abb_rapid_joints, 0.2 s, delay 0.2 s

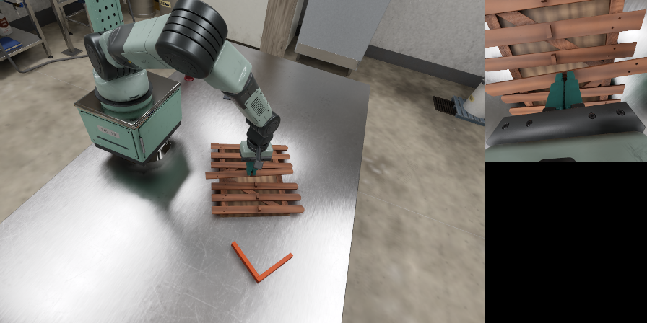R joints 27 58 41 115 110 -37 122, 424 12 74, 0 0 -100, -86 -51 0, 7. Camera 527 -560 773, -16 64 -75, 92 37 12
MoveAbsJ [26.7,58.0,41.2,115.1,110.5,-36.7,122.4], vmax, fine, tool0;
g_MoveTo 6.7;

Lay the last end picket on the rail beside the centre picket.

MoveAbsJ [21.1,61.0,38.9,111.6,109.5,-35.6,129.7], vmax, fine, tool0;
g_MoveTo 0.0;
